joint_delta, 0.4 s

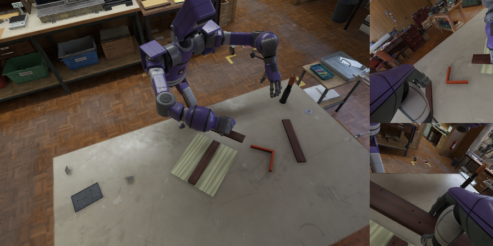R joints 117 28 -95 65 128 -78 -79, 544 -78 135, -6 -3 -100, -37 93 0, 42, tips 15 22 124, 20 79 126, 4 79 125, -13 79 122. L joints 109 56 -55 107 73 -83 27, 554 208 293, 0 0 -100, -94 34 0, 96, tips 15 12 123, 21 -106 124, 4 -106 125, -13 -107 122. Torso joints 379. Base. Camera 1003 -626 1119, -51 33 -79, 60 80 -5

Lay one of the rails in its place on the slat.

R461484504430495482457485t500529490i501481497m500493498r500496500 B500500500
